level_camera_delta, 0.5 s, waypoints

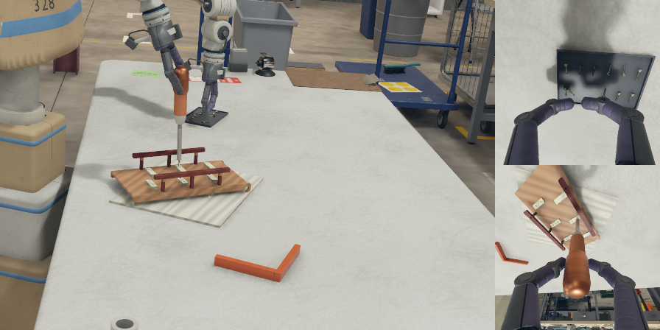R -103 508 1778, 40 92 -5, 12 0 99, 29, tips 0 -24 145, 0 22 145. L -46 708 2226, -2 100 -7, 22 7 97, 9, tips 0 13 130, 0 -12 130. Base. Camera 739, 3 36 93, 100 -9 0

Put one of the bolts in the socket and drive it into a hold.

R501502500500500500485t500524490i500467483 L500500500500500500499t500500500i500500500 B500500500
